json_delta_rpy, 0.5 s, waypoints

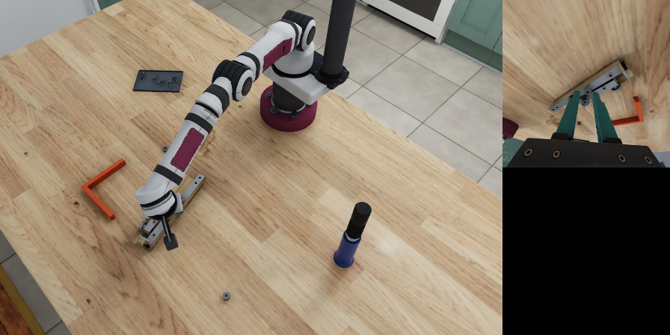R 495 69 60, -21 -36 -91, 86 -51 0, 24. Camera 710 585 940, -41 -43 -80, -72 69 0

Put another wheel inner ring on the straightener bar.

{"arm": {"position": {"x": 20.0, "y": 182.9, "z": 7.6}, "rotation": {"roll": 22.6, "pitch": -13.7, "yaw": -17.2}}}
